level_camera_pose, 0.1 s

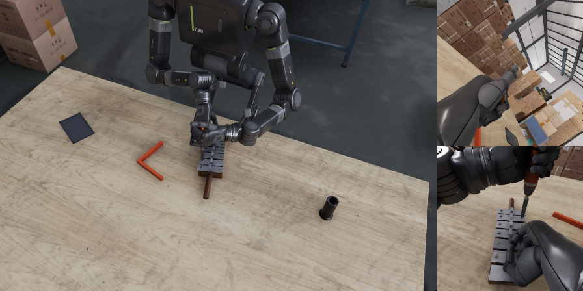R 0 1027 900, 46 87 -19, -38 0 -93, 0, tips 18 40 106, 20 50 107, 7 44 64, -10 42 57, -22 41 52. L -100 859 811, -87 -15 47, 45 12 88, 0, tips 68 -94 79, 22 -33 69, 5 -29 60, -12 -28 58, -29 -50 72. Base. Camera 1083, 1 77 64, 100 -1 0
R500757475546587481462500407000t500500500i500500500m500500500r500500500l500500500 L475715453413485547545512588000t500500500i500500500m500500500r500500500l500500500 B500500500

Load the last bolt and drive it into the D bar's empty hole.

Rt500504498i500497499 Lt496498500i501498495m500496498r500497496l500500499
